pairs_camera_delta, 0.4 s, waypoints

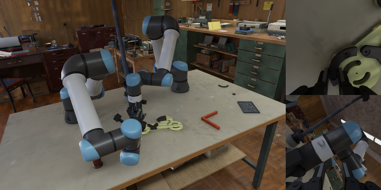R -35 66 972, 6 -65 76, 39 -68 -62, 30. L -36 162 1155, 6 90 44, 81 21 -54, 16. Camera 1445, -7 -90 -44

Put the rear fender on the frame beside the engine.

R: position x=+0 y=+0 z=+0 rotation rx=+0.0 ry=+0.1 rz=+0.1 | L: position x=+0 y=+4 z=+2 rotation rx=-0.1 ry=+0.0 rz=+0.1 grip=-16
